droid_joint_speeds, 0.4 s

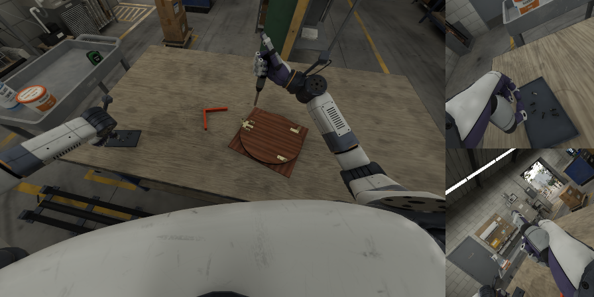R joints 24 40 -16 101 124 -35 17, 578 -151 331, -4 99 10, 99 2 17, 0, tips 68 94 79, 22 37 67, 6 32 59, -11 29 57, -27 36 68. L joints 54 61 -74 98 35 -86 128, 552 434 45, 22 -6 -97, -14 -99 3, 0, tips 18 -37 106, 19 -57 108, 6 -43 74, -10 -40 66, -21 -39 59. Torso joints 675. Base. Camera 116 -9 609, 49 -6 -87, -13 -99 0

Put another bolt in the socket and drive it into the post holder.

[0.01, 0.01, -0.01, 0.01, 0.00, 0.01, 0.02, 1.00, 0.000, 0.000, 0.000, 0.000, 0.000, 0.000, 0.000, 0.000, 0.000, 0.000, 0.000, 0.000, 0.000, 0.000, 0.000, 0.04, -0.02, -0.11, -0.05, 0.00, 0.07, 0.05, 1.00, 0.000, 0.000, 0.000, 0.000, 0.000, 0.000, 0.000, 0.000, 0.000, 0.000, 0.000, 0.000, 0.000, 0.000, 0.000, -0.006, 0.000, 0.000, 0.000]
